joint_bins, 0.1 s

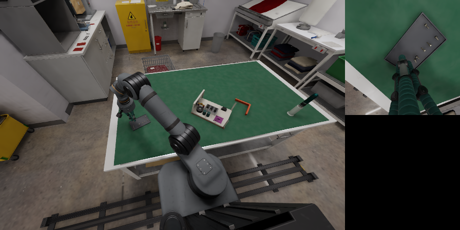R joints -22 -15 53 77 -16 58 10, 563 333 51, 0 0 -100, 20 -98 0, 9. Torso joints 706. Base. Camera 12 153 771, 58 -13 -80, -22 -98 0

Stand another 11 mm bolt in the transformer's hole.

128 130 118 131 126 135 140 14 128 128 128 128
